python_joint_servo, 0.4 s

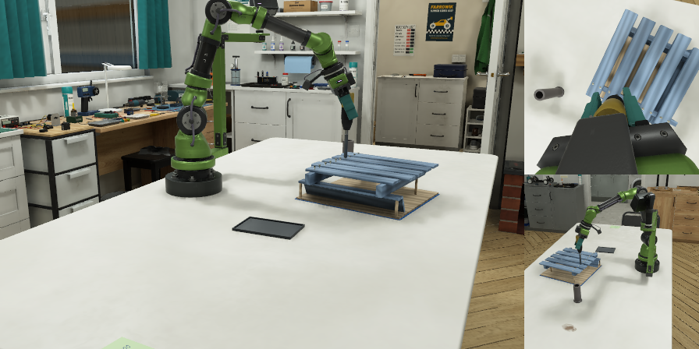R joints -30 10 1 102 -17 50 -4, 411 232 226, 38 17 -91, 41 -91 1, 41. Camera 847 -1303 430, -42 88 -24, 90 43 0
arm.servo_j([-0.525, 0.178, 0.013, 1.782, -0.301, 0.869, -0.074])
arm.gripper.move(0.041)

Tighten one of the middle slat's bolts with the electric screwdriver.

arm.servo_j([-0.493, 0.131, 0.005, 1.790, -0.288, 0.918, -0.143])
arm.gripper.move(0.020)
